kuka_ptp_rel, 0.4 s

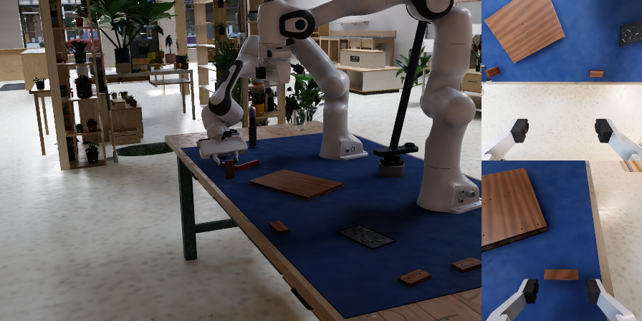R joints -36 42 38 118 40 42 -131, 615 -243 69, -5 77 -64, 100 7 0, 56. L joints 18 -2 5 112 0 70 23, 565 142 393, -1 0 -100, 0 100 0, 80. Camera 1180 1678 610, -30 -92 -26, -95 32 -3

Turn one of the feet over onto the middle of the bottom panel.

R: PTP_REL {A1 0.35, A2 0.26, A3 0.16, A4 0.09, A5 0.04, A6 -0.45, A7 -0.03}
